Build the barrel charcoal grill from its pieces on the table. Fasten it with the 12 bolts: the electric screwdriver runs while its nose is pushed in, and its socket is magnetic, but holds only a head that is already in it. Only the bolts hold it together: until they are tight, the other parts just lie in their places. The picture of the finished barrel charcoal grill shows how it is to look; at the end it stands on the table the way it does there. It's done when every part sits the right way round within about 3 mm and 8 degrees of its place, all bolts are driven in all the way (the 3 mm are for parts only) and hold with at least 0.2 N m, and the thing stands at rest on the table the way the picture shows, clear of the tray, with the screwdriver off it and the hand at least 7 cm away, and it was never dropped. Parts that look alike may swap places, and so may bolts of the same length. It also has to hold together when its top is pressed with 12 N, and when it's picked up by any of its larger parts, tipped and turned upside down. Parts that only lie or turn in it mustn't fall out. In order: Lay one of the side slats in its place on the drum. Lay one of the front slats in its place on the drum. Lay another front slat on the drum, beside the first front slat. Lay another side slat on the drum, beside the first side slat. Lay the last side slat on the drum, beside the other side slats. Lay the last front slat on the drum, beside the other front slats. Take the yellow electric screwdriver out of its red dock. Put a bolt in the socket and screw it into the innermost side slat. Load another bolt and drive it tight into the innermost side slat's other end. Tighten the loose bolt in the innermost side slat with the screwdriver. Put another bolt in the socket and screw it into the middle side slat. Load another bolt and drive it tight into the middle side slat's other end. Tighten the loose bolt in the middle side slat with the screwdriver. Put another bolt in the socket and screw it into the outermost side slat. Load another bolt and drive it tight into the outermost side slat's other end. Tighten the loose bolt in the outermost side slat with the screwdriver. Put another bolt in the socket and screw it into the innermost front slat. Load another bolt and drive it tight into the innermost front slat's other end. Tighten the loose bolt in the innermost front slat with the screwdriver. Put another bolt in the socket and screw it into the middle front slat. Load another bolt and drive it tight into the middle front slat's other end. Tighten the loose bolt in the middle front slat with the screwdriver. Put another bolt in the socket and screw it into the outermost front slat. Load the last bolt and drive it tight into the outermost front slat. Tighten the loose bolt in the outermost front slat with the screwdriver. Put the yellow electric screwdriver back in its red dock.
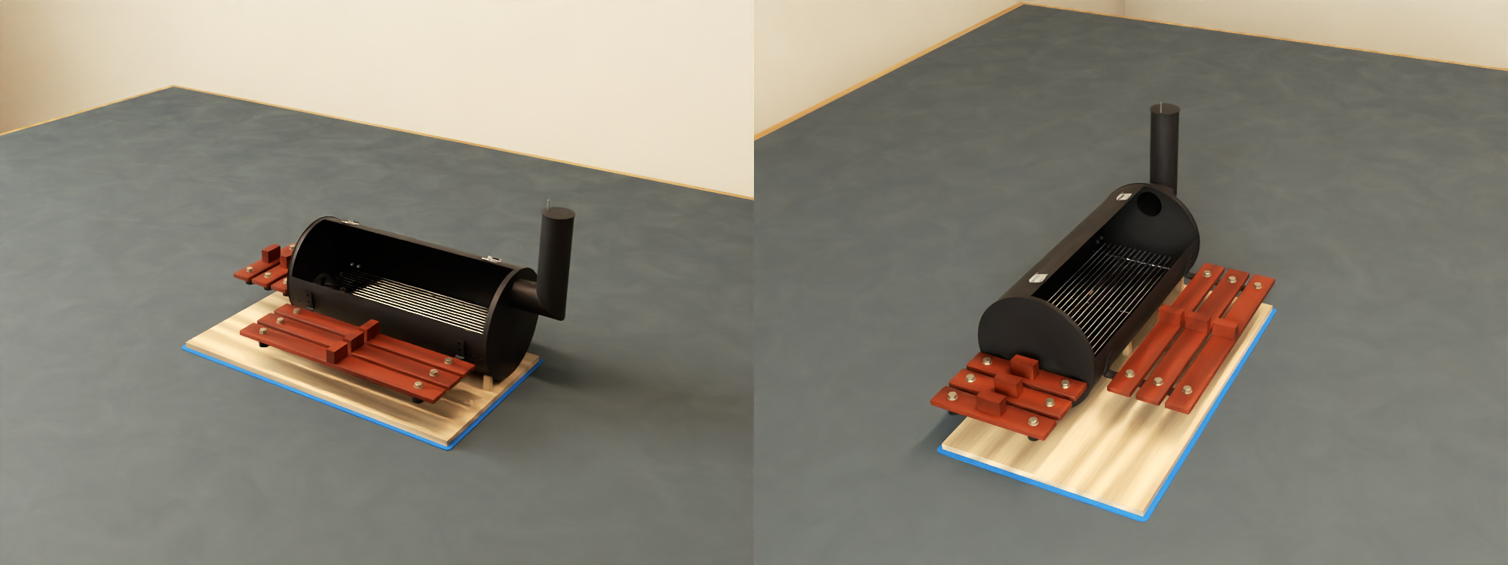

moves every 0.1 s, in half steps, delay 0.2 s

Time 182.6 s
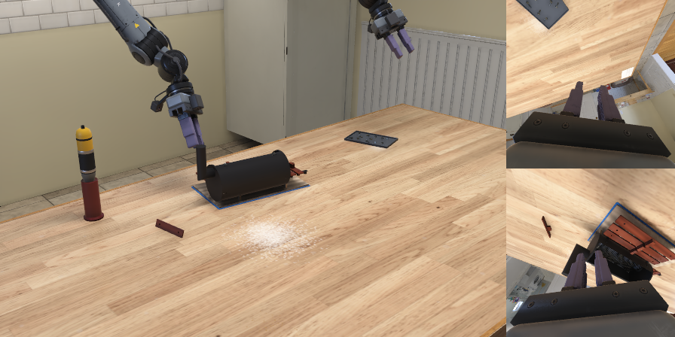C523 R461632596526587457522538590020e392513627 L619594700546576454589464528030e617496793

R471512452504482512500
R484512474
hold
R500500500500500500500
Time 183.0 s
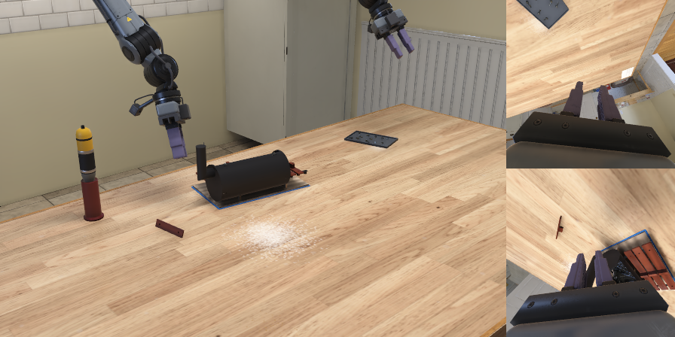C523 R455635585522590464503537593020e394512624 L619594700546576454589464528030e617496793

hold
hold
hold
hold
B505496500
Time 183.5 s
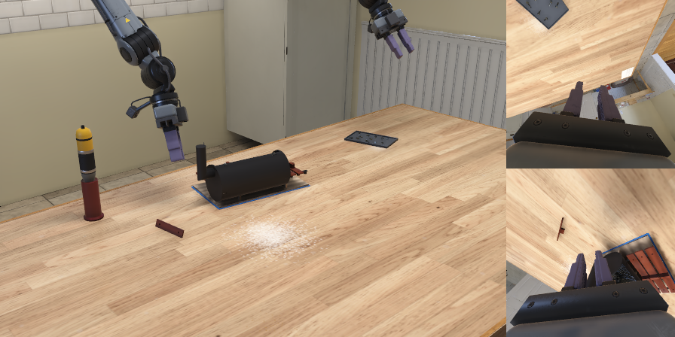C523 R455635585522590464503537593020e394512624 L619594700546576454589464528030e617496793

B515487500
B526477500
B535469500
B541465500
